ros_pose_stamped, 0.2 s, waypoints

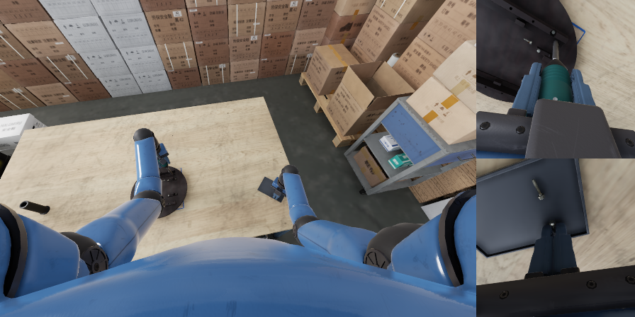R 414 -220 18, -17 13 -98, -61 -79 0, 4. L 555 375 166, 0 0 -100, 50 -87 0, 36. Base. Camera 96 -2 993, 50 -1 -87, -2 -100 0
right_pose: {position: {x: 0.4141, y: -0.2199, z: 0.0179}, orientation: {x: -0.940, y: 0.322, z: 0.102, w: 0.035}}
right_gripper: {position: 0.0044}
left_pose: {position: {x: 0.5548, y: 0.3755, z: 0.1656}, orientation: {x: 0.966, y: 0.259, z: 0.000, w: 0.002}}
left_gripper: {position: 0.0363}
base: {forward: 0.0000, left: 0.0000, turn_left: 0.000}

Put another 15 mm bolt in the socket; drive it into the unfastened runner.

right_pose: {position: {x: 0.4168, y: -0.2216, z: 0.0181}, orientation: {x: -0.940, y: 0.323, z: 0.102, w: 0.034}}
right_gripper: {position: 0.0049}
left_pose: {position: {x: 0.5540, y: 0.3749, z: 0.1613}, orientation: {x: 0.966, y: 0.259, z: -0.002, w: 0.003}}
left_gripper: {position: 0.0266}
base: {forward: 0.0001, left: 0.0002, turn_left: 0.000}
